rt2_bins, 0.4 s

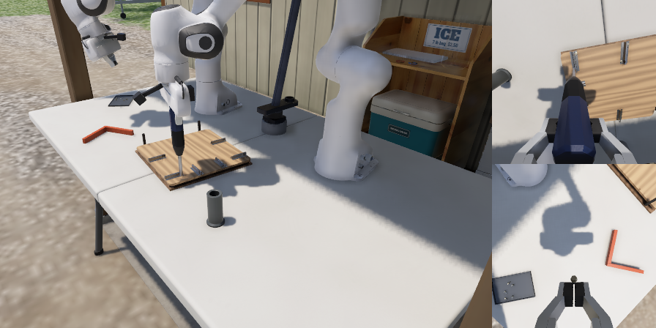R 419 -496 239, -31 34 -89, 73 68 0, 2. L 486 107 211, 1 0 -100, -27 -96 0, 33. Camera 945 966 587, -56 -67 -48, -77 64 0

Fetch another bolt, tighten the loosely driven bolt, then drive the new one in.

0 132 137 133 133 129 123 255 129 128 133 127 128 141 255
